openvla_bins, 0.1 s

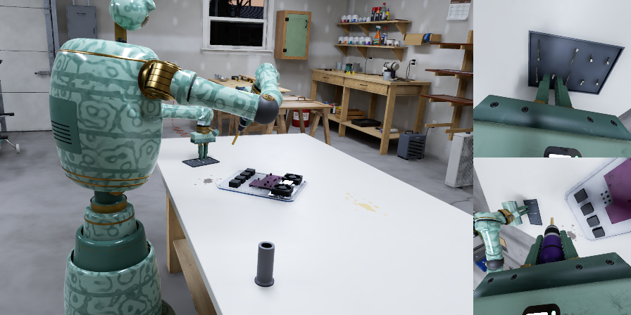R 36 -155 1611, -38 72 58, 59 67 -45, 32. L -160 -2 1900, -4 96 28, -83 13 -54, 12. Base. Camera 557, 4 -96 -28

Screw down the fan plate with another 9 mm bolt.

128 128 129 128 128 128 0 128 128 128 128 128 128 0 128 128 128
